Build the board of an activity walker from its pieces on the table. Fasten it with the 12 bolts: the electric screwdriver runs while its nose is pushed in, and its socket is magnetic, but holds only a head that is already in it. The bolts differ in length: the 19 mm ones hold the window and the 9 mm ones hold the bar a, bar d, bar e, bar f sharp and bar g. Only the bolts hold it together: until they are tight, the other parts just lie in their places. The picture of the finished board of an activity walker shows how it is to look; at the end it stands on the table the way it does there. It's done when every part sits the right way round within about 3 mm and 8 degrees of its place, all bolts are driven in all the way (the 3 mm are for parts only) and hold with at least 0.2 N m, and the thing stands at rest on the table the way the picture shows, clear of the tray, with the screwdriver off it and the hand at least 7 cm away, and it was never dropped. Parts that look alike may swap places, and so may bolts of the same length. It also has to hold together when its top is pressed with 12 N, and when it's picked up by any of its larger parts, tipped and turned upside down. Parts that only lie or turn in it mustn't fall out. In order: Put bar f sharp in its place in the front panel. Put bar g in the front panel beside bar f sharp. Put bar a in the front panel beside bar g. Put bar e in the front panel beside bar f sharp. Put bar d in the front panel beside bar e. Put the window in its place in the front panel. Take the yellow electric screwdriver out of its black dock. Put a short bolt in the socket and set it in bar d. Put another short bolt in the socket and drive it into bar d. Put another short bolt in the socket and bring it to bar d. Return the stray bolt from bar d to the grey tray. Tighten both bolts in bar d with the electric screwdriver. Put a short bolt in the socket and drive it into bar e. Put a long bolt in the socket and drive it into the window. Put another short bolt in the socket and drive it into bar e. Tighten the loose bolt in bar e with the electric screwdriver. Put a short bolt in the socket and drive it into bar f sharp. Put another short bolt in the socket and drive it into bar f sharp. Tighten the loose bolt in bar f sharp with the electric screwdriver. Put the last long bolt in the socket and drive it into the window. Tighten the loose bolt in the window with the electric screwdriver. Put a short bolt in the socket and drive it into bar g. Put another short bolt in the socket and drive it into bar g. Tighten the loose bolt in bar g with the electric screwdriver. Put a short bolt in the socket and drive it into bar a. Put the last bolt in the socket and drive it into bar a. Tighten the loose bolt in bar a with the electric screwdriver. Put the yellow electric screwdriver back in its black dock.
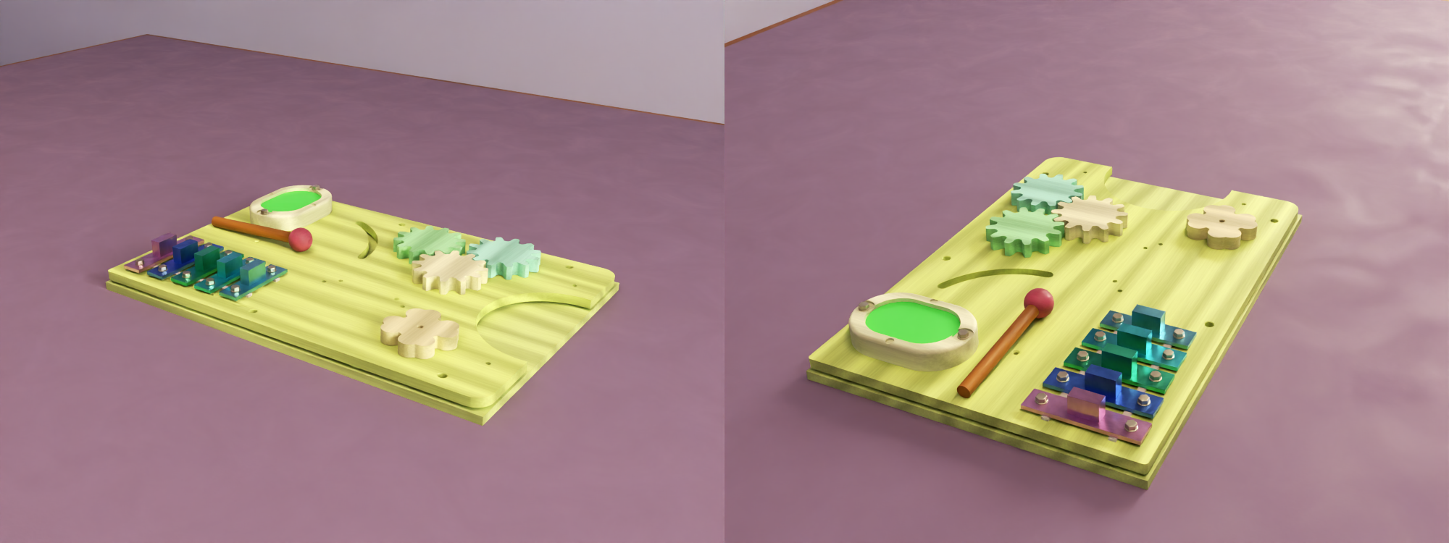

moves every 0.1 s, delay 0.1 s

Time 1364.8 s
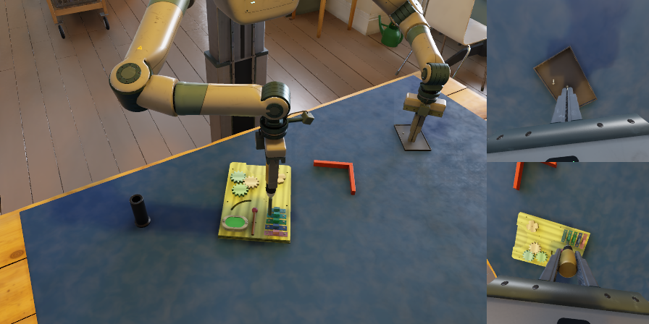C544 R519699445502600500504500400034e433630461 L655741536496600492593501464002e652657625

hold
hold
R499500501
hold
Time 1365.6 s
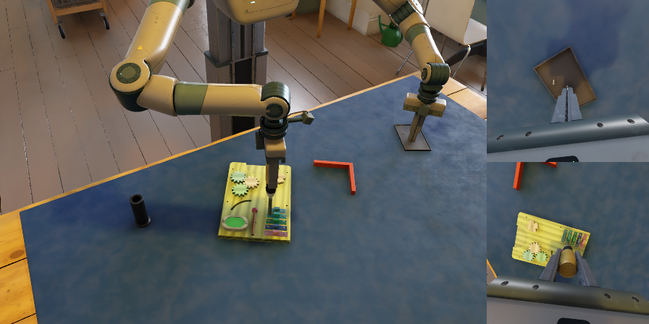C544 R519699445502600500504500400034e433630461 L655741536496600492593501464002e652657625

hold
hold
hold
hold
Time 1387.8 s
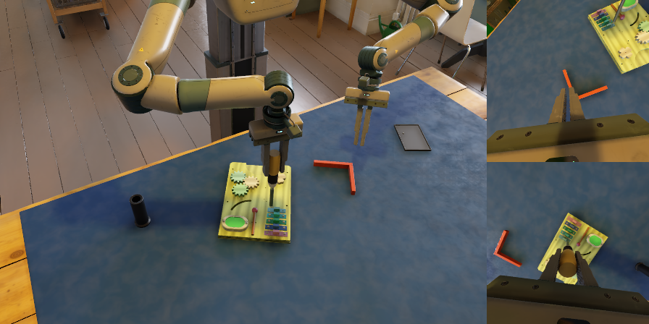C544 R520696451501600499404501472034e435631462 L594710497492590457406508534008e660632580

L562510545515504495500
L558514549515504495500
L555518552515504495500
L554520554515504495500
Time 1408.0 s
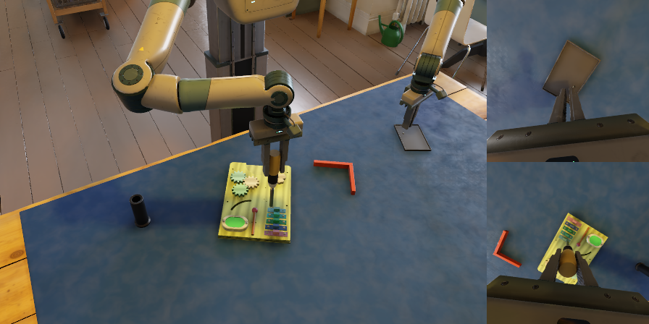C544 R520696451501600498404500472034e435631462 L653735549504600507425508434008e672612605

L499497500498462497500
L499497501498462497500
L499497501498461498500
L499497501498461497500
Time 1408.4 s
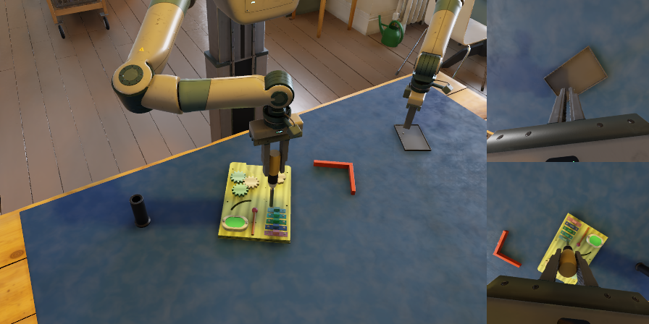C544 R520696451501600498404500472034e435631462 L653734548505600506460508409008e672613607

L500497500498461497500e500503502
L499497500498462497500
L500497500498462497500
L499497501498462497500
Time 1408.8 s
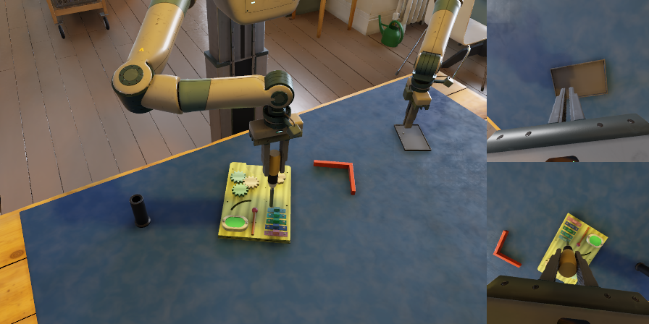C544 R520696451501600498404500472034e435632462 L653734549505600506502506400008e672615609

L499498501498462497500
L499498501498461497500
L500498501498461497500e499503501
L500498500498461497500
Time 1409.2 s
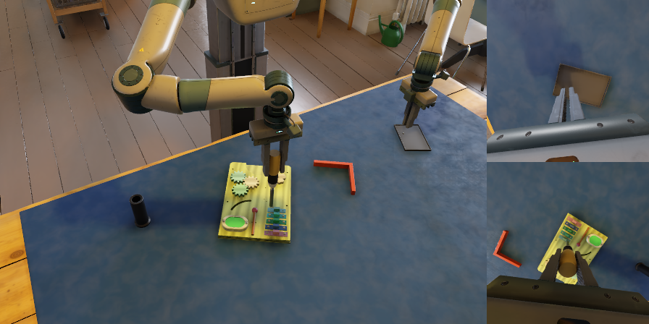C544 R520696451501600498404500472034e435632462 L653733549505600506544503410008e672616610

L500498501498462497500
L499499501498462497500
L499499501498462497500
L499498501498461497500
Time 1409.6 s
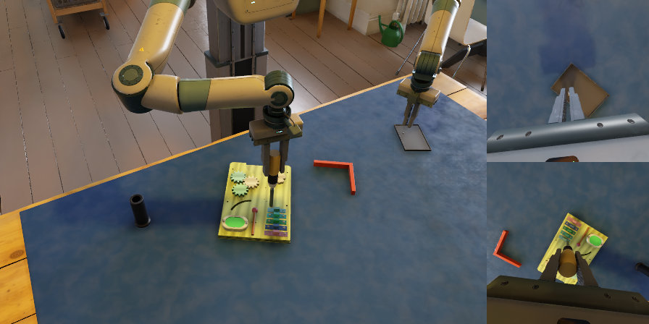C544 R520696451501600498404500472034e435632462 L653733549506600506578500437008e671617611

L499499501498461498500
L499498500497461497500e499503500
L499499501498462497500
L499499501498462497500
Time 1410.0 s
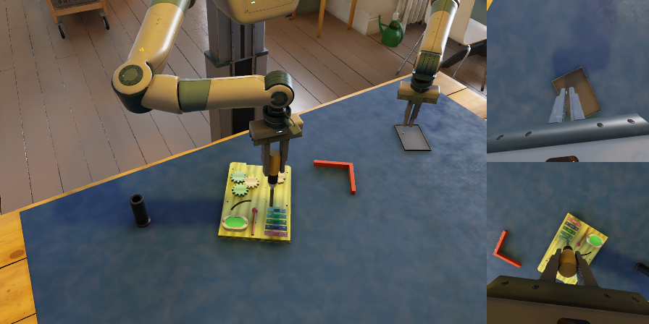C544 R520696451501600498404500472034e435632462 L653733549506600507597496476008e671619612

L499499501498462497500
L500499501498461497500
L500499501498461497500
L500499501498463498500
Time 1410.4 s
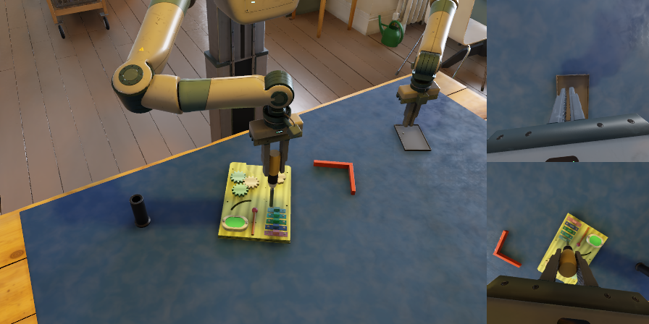C544 R520696451501600498404500472034e435631462 L653733549506600507598493518008e671620613

L499499501498466498500
L499499501498473498500e500502498
L499499500499480498500
hold
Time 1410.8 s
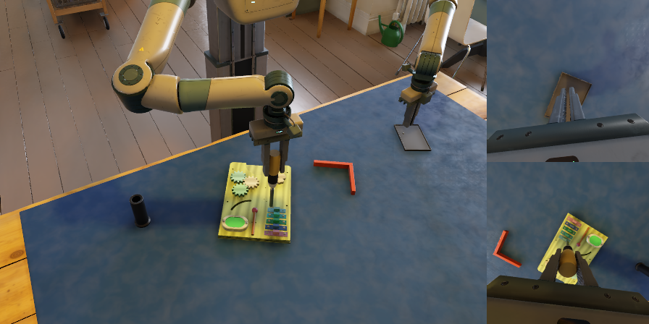C544 R520696451501600498404500472034e435632462 L653733549506600507583491554008e670622614

L499498500500494500500
L499498500500498500500
hold
L499499501
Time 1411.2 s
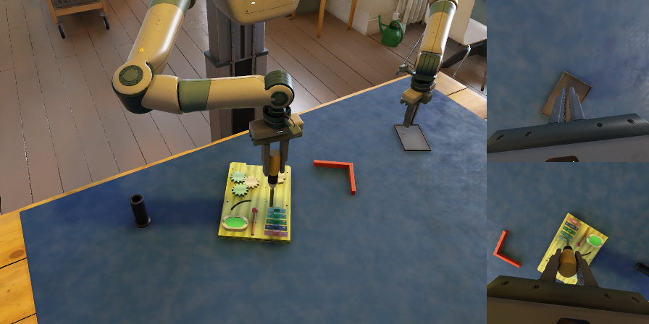C544 R520696451501600498404500472034e435632462 L653733549506600508577491563008e670622614

hold
hold
hold
Le498507502
Le495514507
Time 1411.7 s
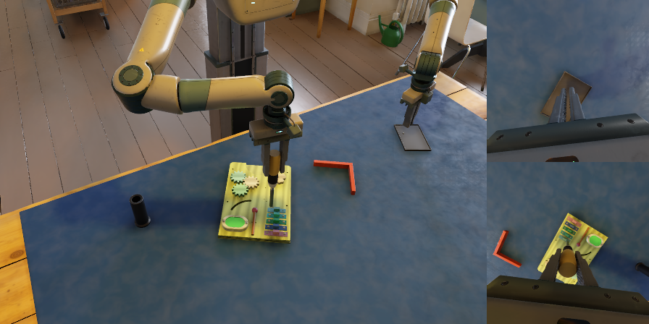C544 R520696451501600498404500472034e435632462 L653733549506600508577491563008e670622614

Le493519510
Le492521512
Le492522511
Le491523511
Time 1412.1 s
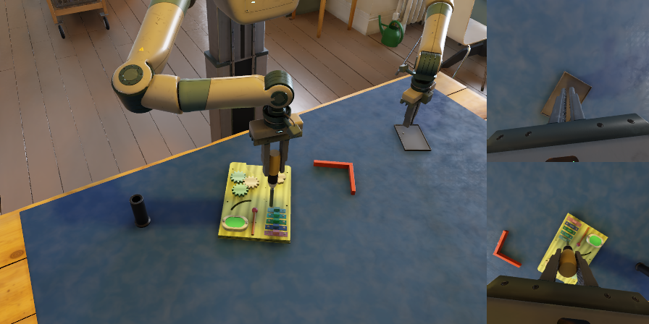C544 R520696451501600498404500472034e435631462 L653733549506600508577491563008e669626617

Le490524511
Le489524510
Le488525510
Le488525509
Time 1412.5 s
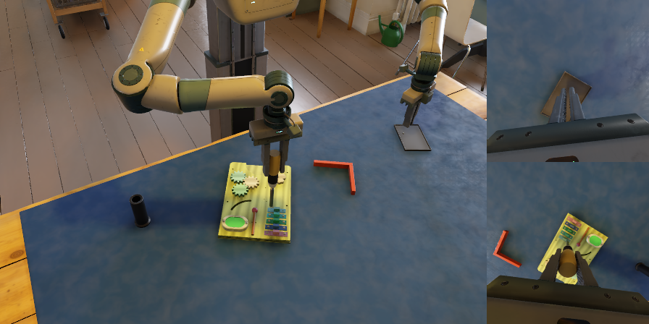C544 R520696451501600498404500472034e435632462 L653733549505600508577491563008e666633621

Le487526509
Le486526508
Le484527508
Le483527506
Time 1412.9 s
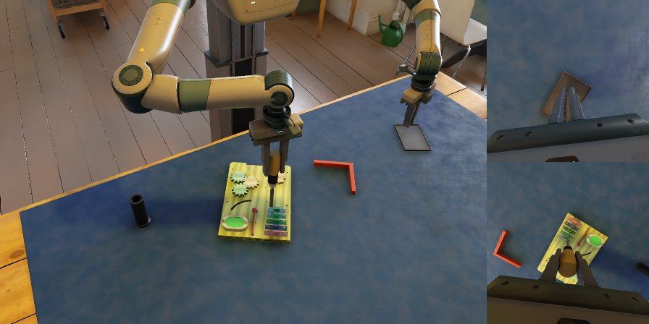C544 R520696451501600498404500472034e435632462 L653733549505600507577491563008e662641624

hold
hold
hold
hold
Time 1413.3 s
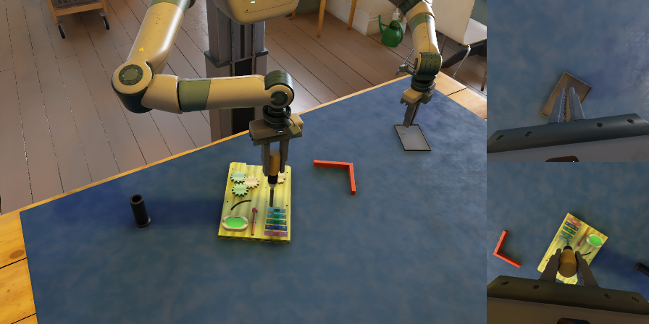C544 R520696451501600498404500472034e435631462 L653733549506600508577491563008e658647627

hold
hold
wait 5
L499499501500499500500
L499499501499496500500
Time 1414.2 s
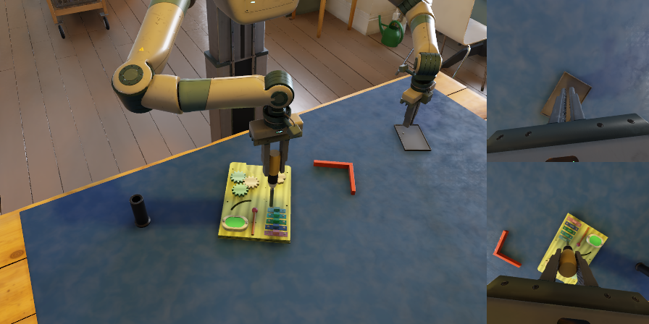C544 R520696451501600498404500472034e435631462 L653733549506600508577491563008e658648627

L499500501499491499500
L499501501499484499500
L499501500499477498500
L499501500498471498500
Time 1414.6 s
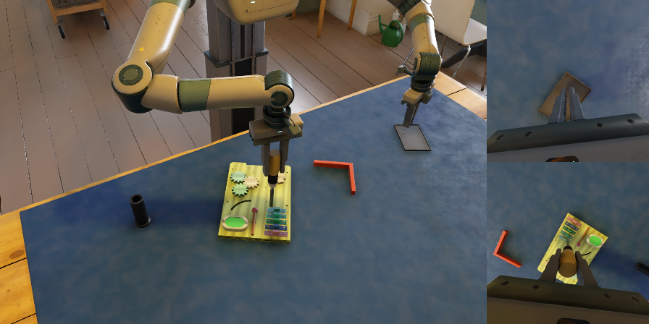C544 R520696451501600498404500472034e435631462 L653733549506600507570491571008e657648627

L499502500498466497500
L499502501498464497500
L499503502498463497500
L499502501498463497500
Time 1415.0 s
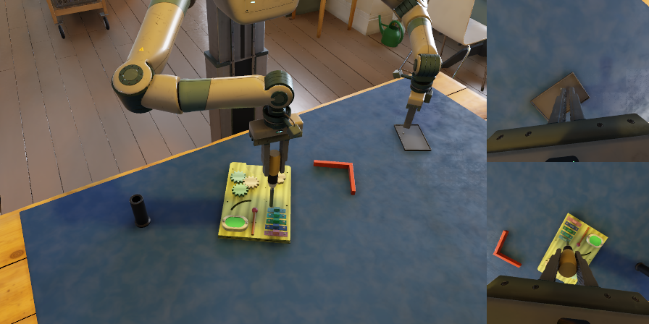C544 R520696451501600498404500472034e435631462 L653734549506600508539491592008e655651627

L498503501498463497500
L499502501498463497500
L499502501498463497500
L499502501497463497500
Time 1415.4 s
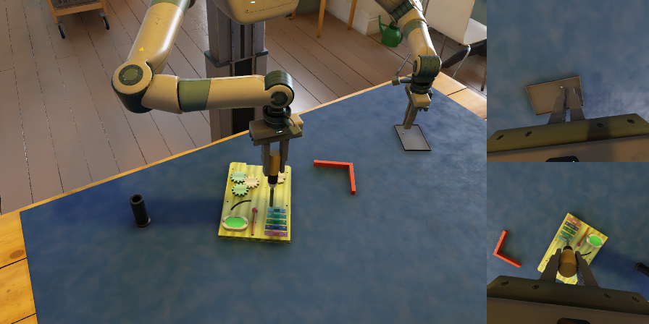C544 R520696451501600498404500472034e435631462 L653735549505600508498492600008e652656628

L499503501498464497500
L499503501498464497500
L499503500498463497500
L499502500498463497500
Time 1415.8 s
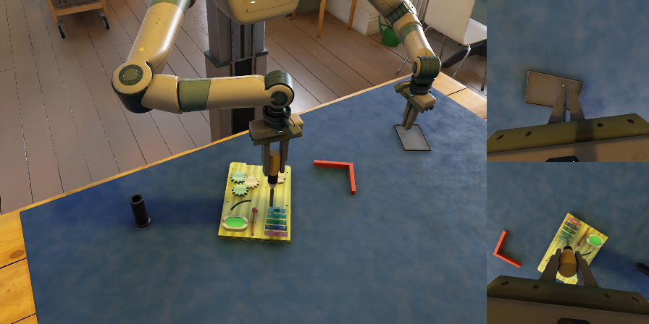C544 R520696451501600498404500472034e435631462 L653736549505600507458495591008e648660629

L499502500498464497500
L499502501498467497500
L499501501499472498500
L499500501499479498500
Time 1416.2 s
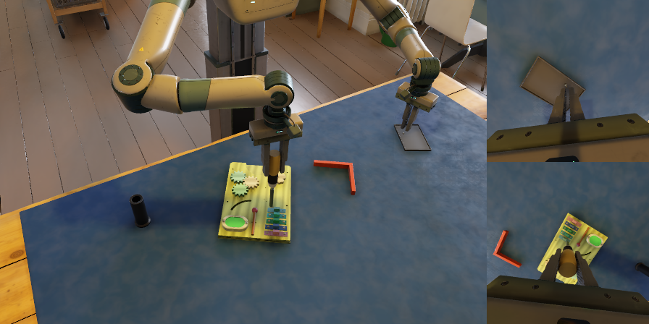C544 R520696451501600498404500472034e435631462 L653737549505600507426499568008e644665629

L499500501499486499500
hold
hold
hold
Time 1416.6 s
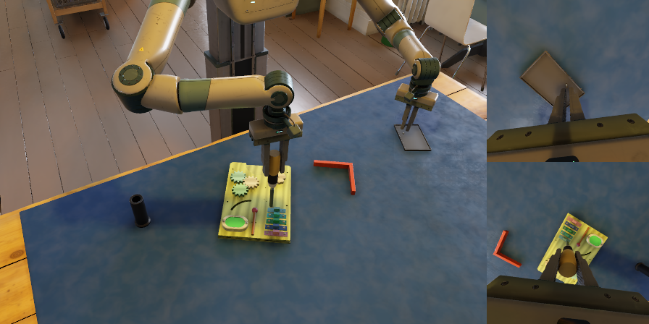C544 R520696451501600498404500472034e435631462 L652737549505600507417500555008e641668629

hold
hold
hold
hold
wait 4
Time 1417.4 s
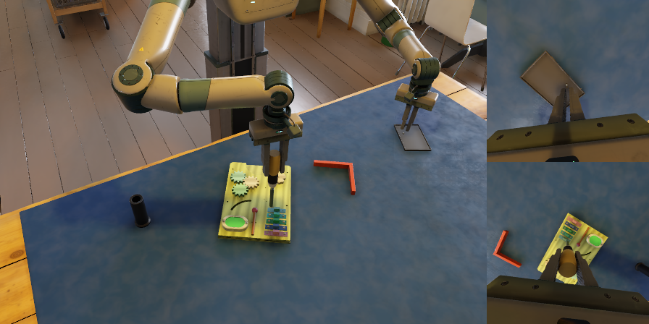C544 R520696451501600498404500472034e435631462 L652737549505600507416500555008e641668629

hold
hold
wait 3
L500501501500499500500
L500503501
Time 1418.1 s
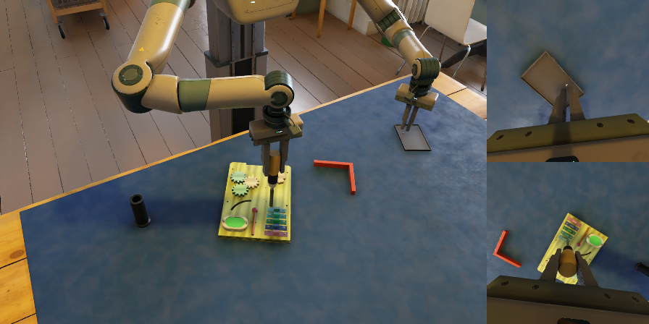C544 R520696451501600498404500472034e435631462 L652737549505600507416500555008e641668629

L499505500
L499505500500499499500
L499505500
L499504501
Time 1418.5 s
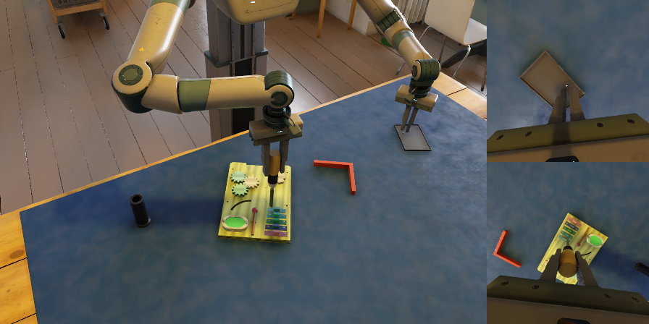C544 R520696451501600498404500472034e435631462 L652739549505600507416500554008e641668629

L499503501
L499502501
L499502500
L500502500
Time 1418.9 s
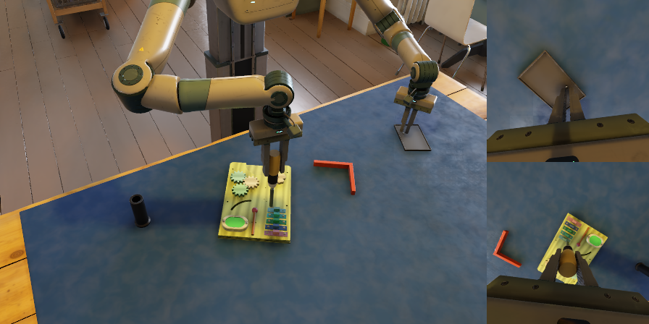C544 R520696451501600498404500472034e435631462 L652740549506600508416501554008e640669629

L500502500
L500502500
L499499501
hold
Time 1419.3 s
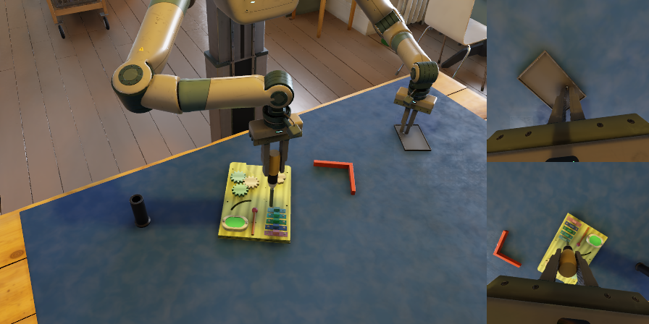C544 R519696451501600498404500472034e435631462 L652741549505600508416501554009e640669628

hold
hold
hold
hold
L500499500500500500503
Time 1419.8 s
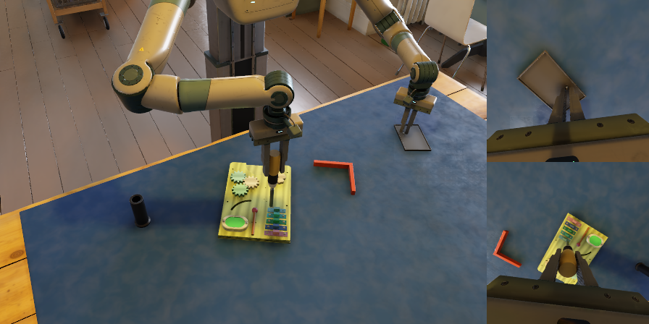C544 R520696451501600498404500472034e435632462 L652741549505600507416501554008e640669629

L500499500500500500503
L500499500500500500503
L499499501500500500495
hold
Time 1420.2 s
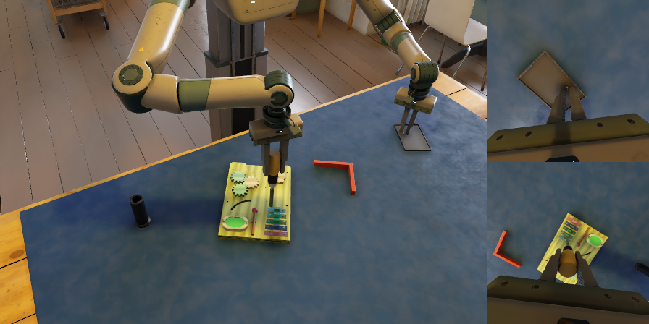C544 R520696451501600498404500472034e435631462 L653741549505600508416500554011e640669628

hold
L499499501500500500495
hold
hold
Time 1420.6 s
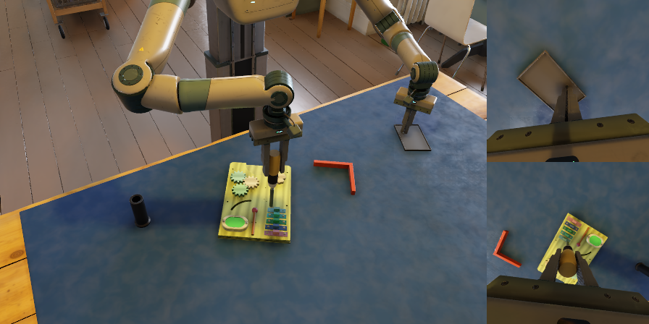C544 R520696451501600498404500472034e435631462 L652741549505600508416500554002e640669628

hold
L500499500
hold
hold
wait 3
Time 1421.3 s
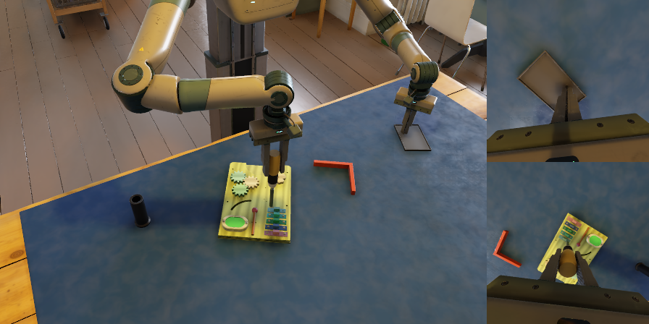C544 R520696451501600498404500472034e435631462 L653741549505600508416500554002e640669628

hold
hold
hold
hold
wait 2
